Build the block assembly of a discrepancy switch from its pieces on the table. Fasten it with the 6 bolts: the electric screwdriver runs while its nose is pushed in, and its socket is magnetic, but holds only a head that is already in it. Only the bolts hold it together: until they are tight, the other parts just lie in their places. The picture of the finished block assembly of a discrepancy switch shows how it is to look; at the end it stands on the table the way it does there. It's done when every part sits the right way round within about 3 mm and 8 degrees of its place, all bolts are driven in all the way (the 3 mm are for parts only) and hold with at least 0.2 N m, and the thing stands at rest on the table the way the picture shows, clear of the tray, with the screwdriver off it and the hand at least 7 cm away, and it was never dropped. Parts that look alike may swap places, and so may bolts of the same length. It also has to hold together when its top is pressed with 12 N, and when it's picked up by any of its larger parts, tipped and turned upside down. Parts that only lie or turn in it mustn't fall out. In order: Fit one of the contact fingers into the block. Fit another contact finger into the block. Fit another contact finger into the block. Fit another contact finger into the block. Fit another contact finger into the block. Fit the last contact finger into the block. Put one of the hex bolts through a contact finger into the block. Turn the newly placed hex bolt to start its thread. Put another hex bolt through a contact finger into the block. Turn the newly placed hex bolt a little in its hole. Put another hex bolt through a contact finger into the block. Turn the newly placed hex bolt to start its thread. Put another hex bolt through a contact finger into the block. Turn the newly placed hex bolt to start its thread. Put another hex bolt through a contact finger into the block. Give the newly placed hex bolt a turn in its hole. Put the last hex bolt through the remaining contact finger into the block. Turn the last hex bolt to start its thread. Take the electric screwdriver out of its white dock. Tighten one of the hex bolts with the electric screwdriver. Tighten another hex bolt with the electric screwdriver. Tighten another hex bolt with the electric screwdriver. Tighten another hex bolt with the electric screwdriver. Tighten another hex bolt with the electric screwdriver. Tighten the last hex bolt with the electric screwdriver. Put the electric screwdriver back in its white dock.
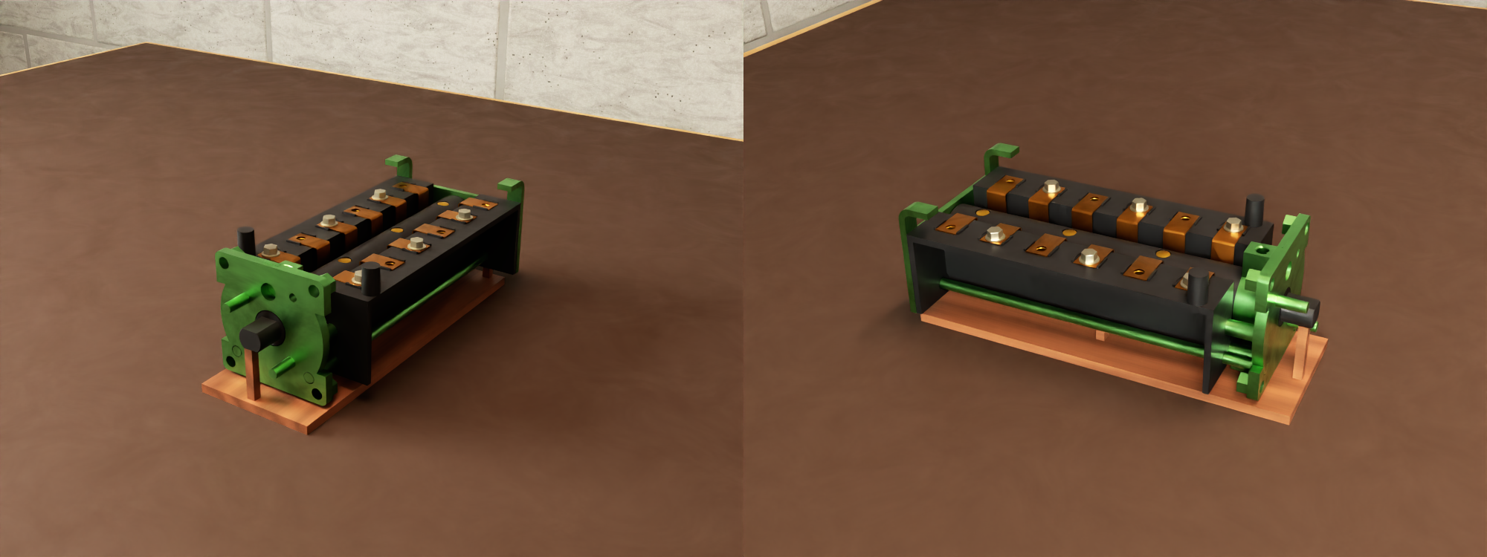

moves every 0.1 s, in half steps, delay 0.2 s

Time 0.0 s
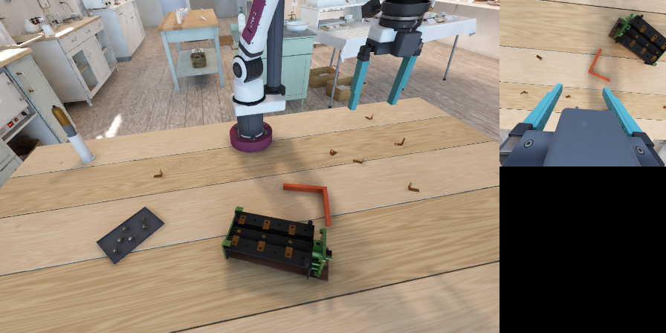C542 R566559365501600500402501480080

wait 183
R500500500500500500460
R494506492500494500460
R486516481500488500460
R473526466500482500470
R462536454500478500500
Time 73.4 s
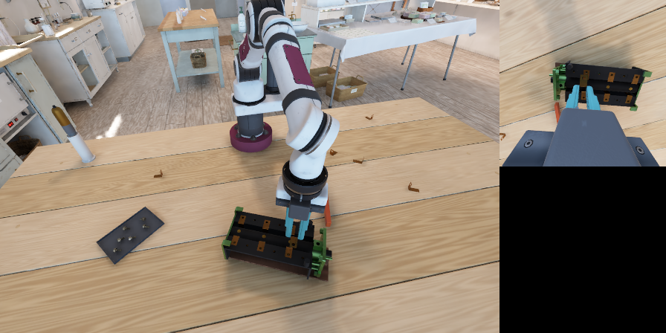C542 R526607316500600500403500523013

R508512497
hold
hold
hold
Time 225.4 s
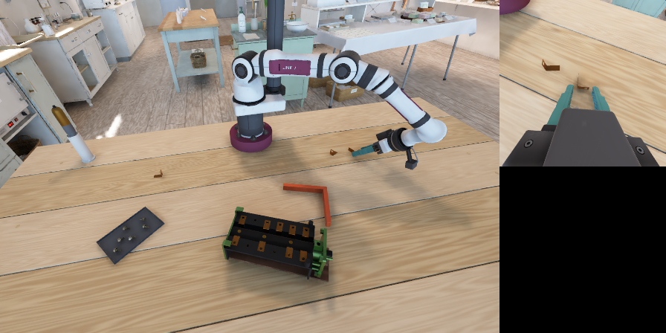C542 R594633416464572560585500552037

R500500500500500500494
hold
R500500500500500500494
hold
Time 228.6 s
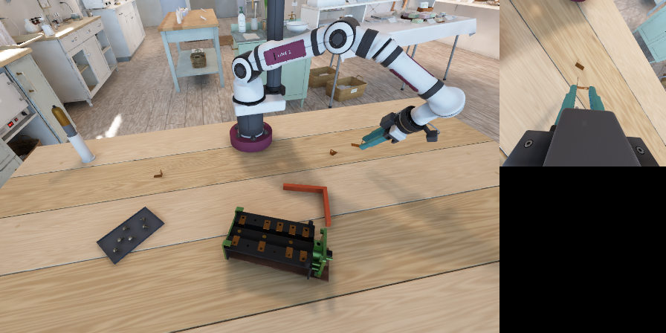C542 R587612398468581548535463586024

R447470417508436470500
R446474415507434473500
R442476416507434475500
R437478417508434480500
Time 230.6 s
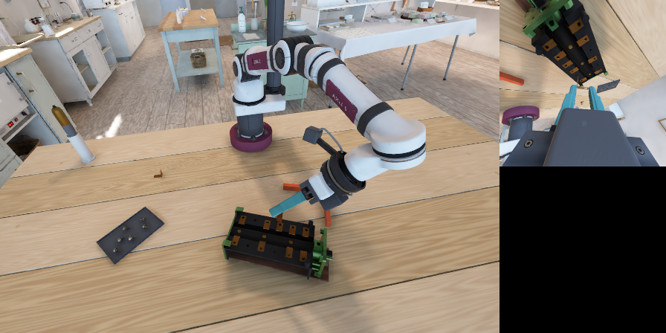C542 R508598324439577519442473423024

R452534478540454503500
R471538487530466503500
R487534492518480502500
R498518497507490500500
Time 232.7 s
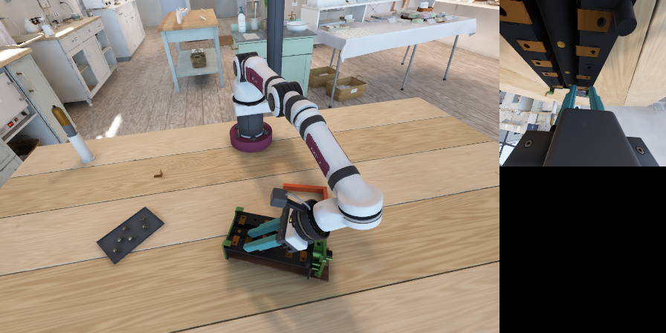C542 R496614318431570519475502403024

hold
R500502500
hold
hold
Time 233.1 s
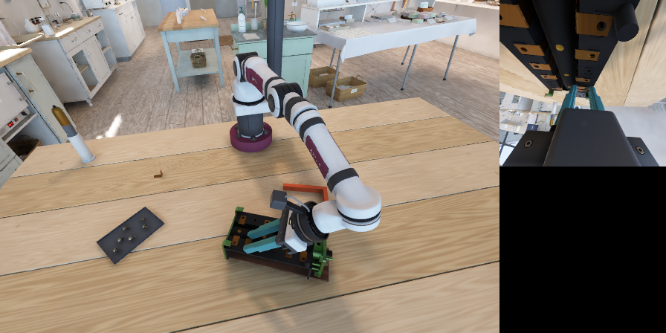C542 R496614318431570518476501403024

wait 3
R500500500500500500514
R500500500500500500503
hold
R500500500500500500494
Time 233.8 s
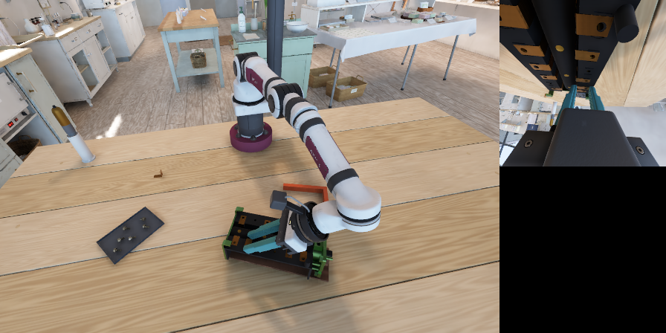C542 R496615318431570518476501403038

hold
hold
hold
R500500500500500500495
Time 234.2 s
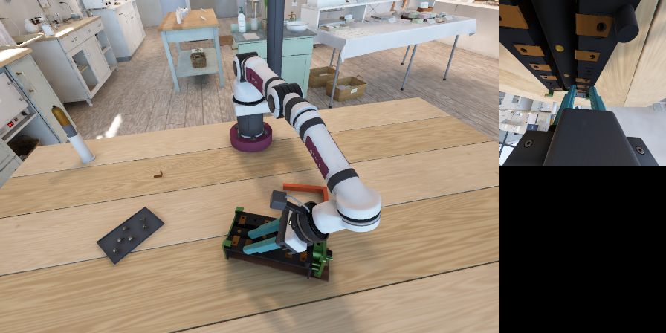C542 R496615318431570518476501403032

hold
hold
hold
hold
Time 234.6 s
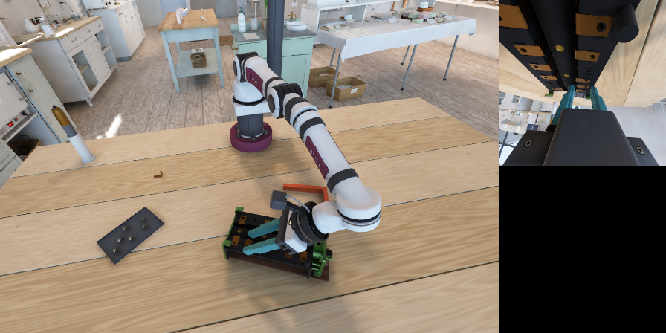C542 R496615318431570518476501403027

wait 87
R500494500
R500488500
R500480500
R500472500498502501494
R495468504487514499500
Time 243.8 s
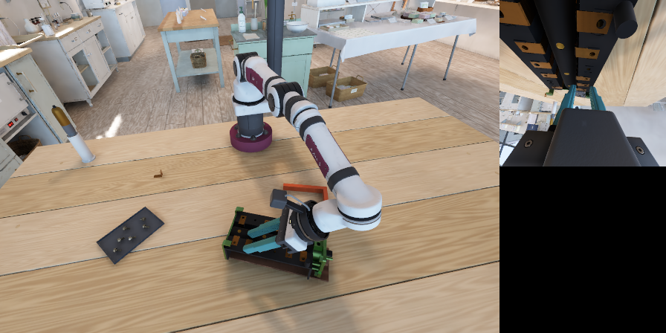C542 R496613318431570518476501403027

R486468508476528498500
R466472517464546494494
R445478530453560492500
R435484540451568491500
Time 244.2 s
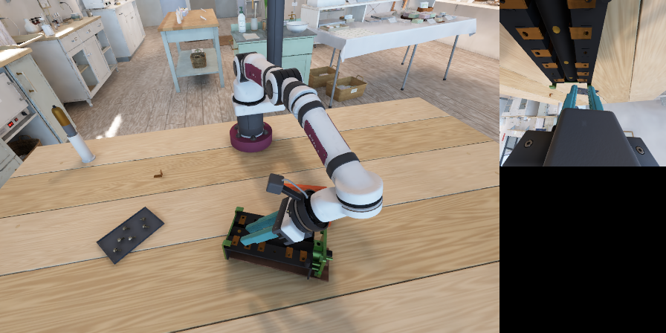C542 R494606320435573519461489409015

R430490546455572488500
R426494551459572488500
R427496553463570487500
R430500553465566486503
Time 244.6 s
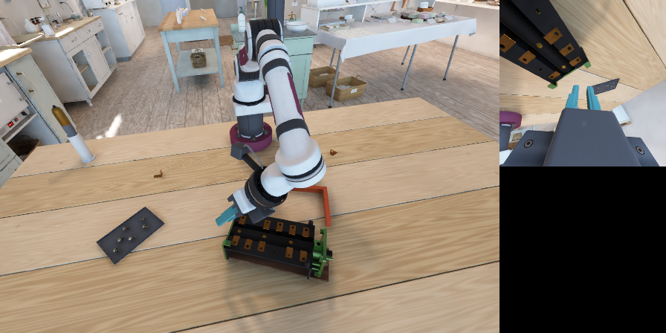C542 R480604329451585520421467448015

R433502554467564485500
R437502556471564484500
R437502556473562483496
R439504556473560483500
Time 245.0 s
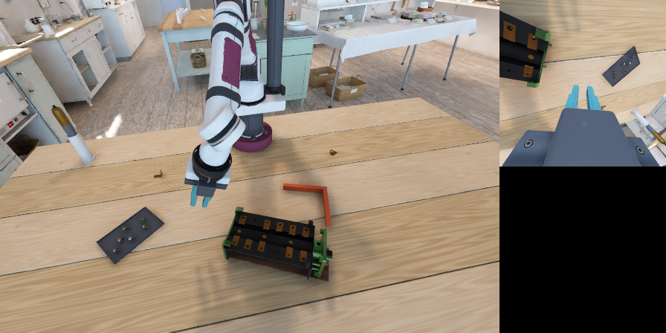C542 R463604342473595515405472509018

R445504557473560483500
R449504559474558482500
R449506559476558480500
R451508558478558479500
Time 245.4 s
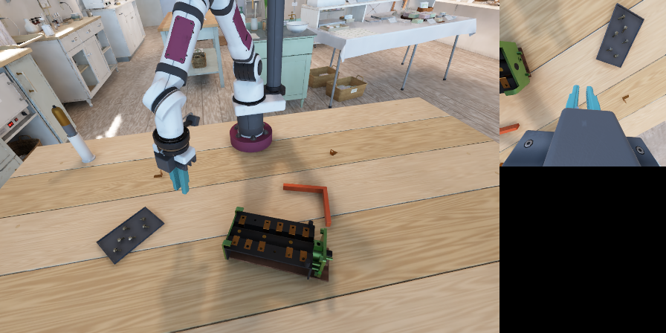C542 R453605352490599503414489551014

R452508560476558478500
R455508560476558478500
R457510560478558476500
R459512559478558474500
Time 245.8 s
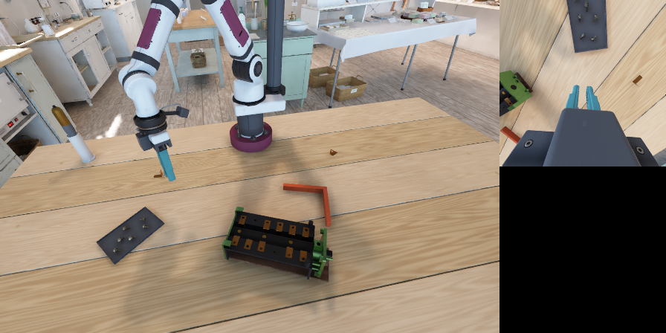C542 R442607365505599485446515583014

R460512561478560474500
R462512564479562471500
R464514566479564468500
R465516565481566464500
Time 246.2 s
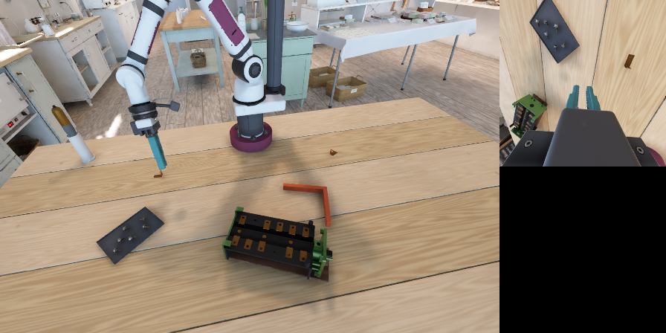C542 R432609378512592464492538592014

R466518566482568461500
R468520565482568458500
R471522563483568456500
R475524555484568450500
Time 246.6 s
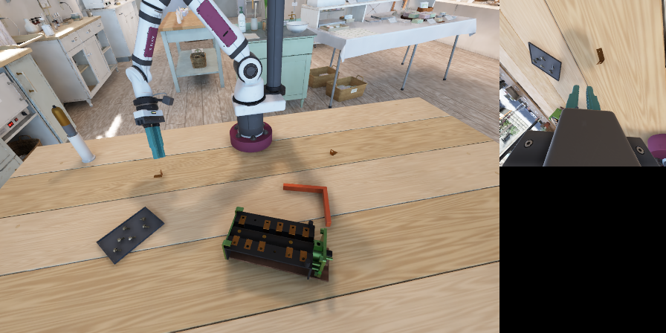C542 R424612392513581443549545574014

R480526547484566447500
R486526532487558445500
R492526516489548447500
R496526495493532463500
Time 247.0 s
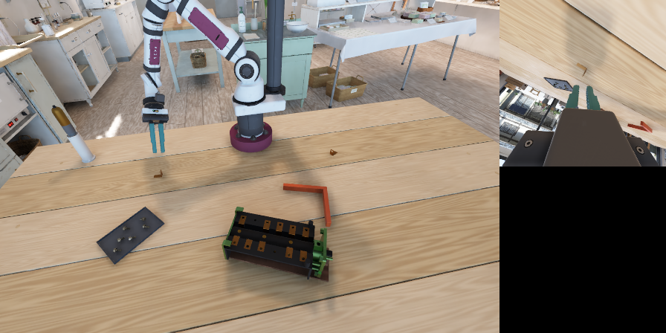C542 R418617404508568427591524532014

R500522480498516480500
R503514483
hold
hold
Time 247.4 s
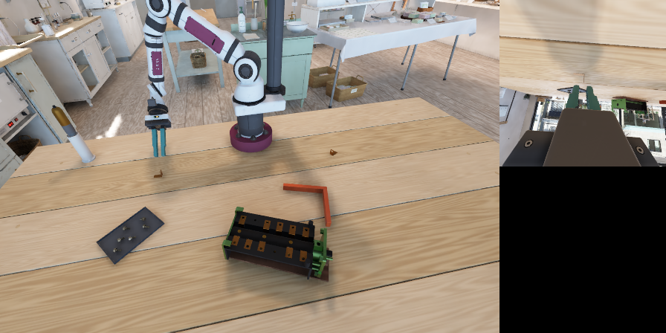C542 R417622403509562422599501512014

hold
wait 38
R503506490500502500500
R506516478500504500500
R508524470
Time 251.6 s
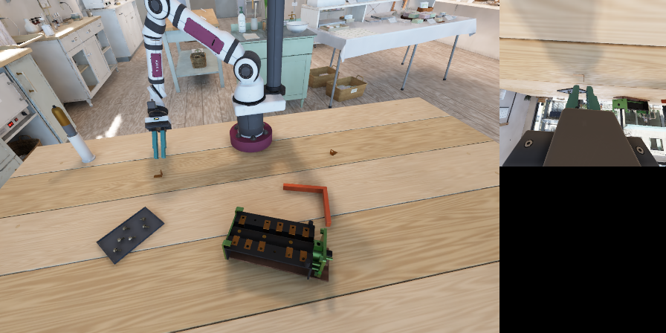C542 R417622402508562422599502512014

R507526468500502500500
R504522472500502500500
R504518478
R501512484
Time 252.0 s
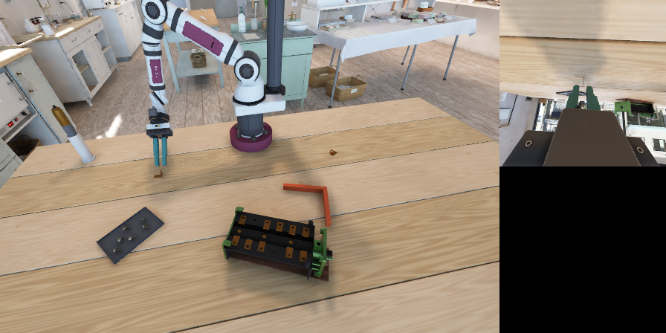C542 R418628396507562422599501510014

R501506492
R501504494
hold
R499502498
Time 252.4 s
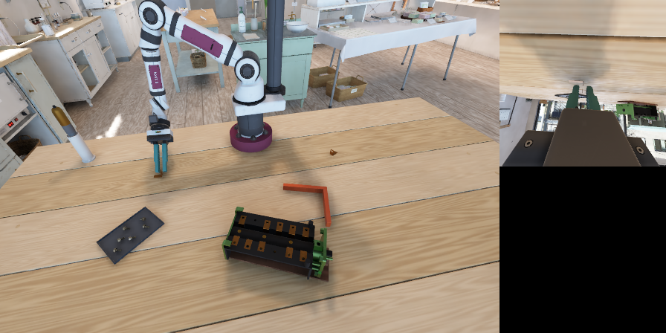C542 R419630393507562422599502510014

R500500500500500500495
R500500500
R500500500500500500497
R500500500500500500497
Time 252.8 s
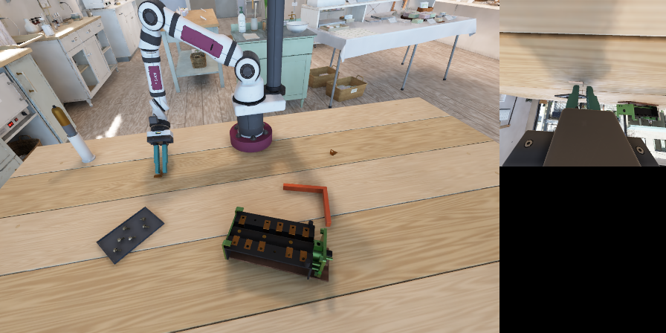C542 R419630392507562422599501510007

hold
hold
hold
hold
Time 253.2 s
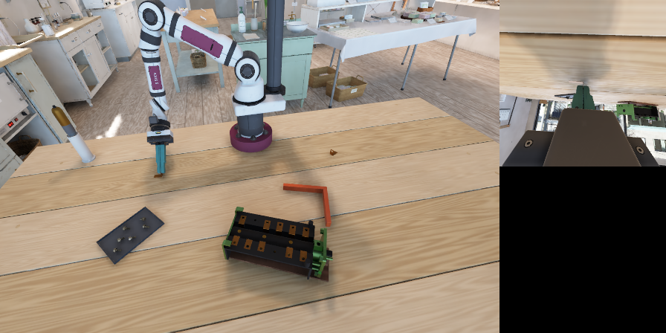C542 R419630392507562422599501510000

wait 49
R500494500
R500486500
R500480500
R500476500
R500482500
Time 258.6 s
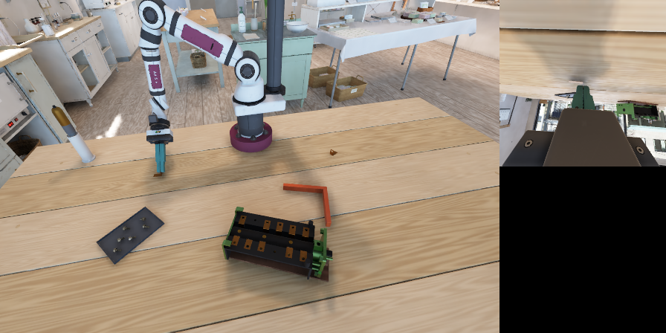C542 R419628392507562422599502510000

hold
hold
hold
hold
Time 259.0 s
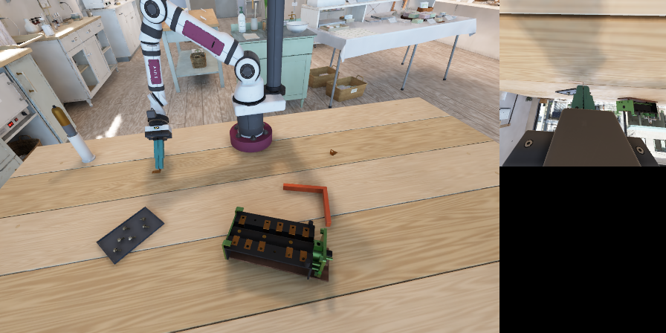C542 R419625392507562422599502510000

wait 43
R500498500
R502490499502502496500
R500480497506504491500
R503474493513504481500
R505472486518506470500
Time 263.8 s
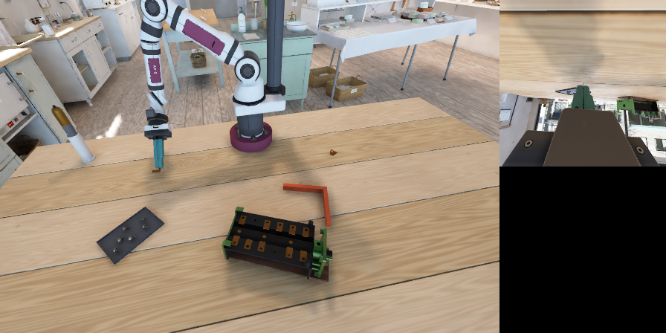C542 R419623392508563423600498508000

R508472474527510458500
R514474465538512450500
R516480461545512450500
R518486460550514454500
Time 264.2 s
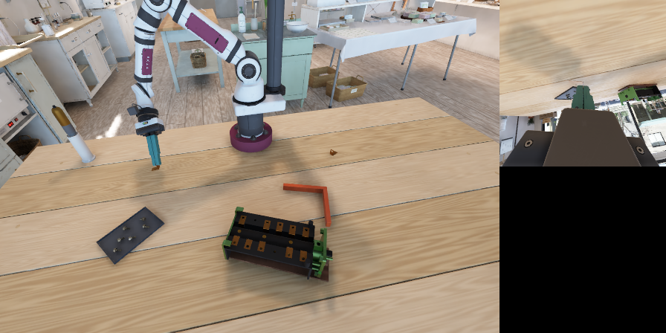C542 R421618387524574437595468498000

R520492459556516457500
R521498458560518464500
R522504459561518471500
R524508458562520477500
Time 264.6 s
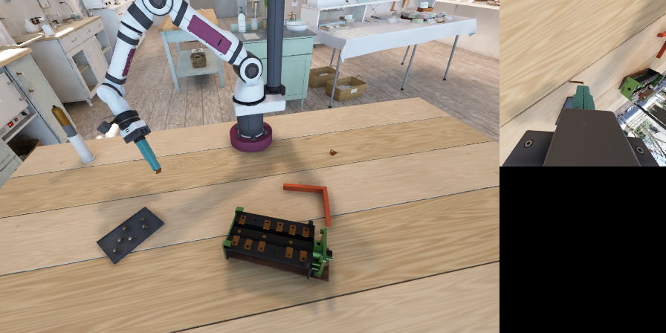C542 R425616378545583467578446469000

R524514458567520484500
R522518459567520491500
R523526461565522498500
R523532464564524503500
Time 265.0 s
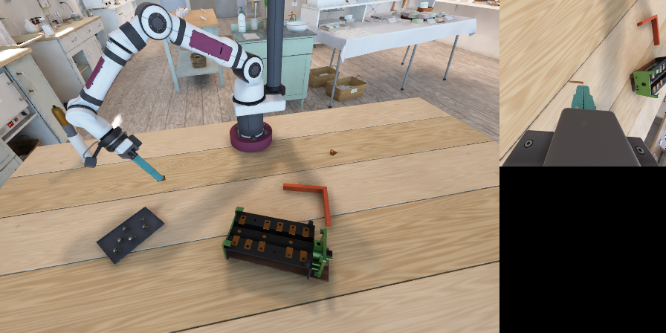C542 R430619370554584503565461434000

R517540473555522507500
R512546482543518508500
R506542491525510507500
R500534497
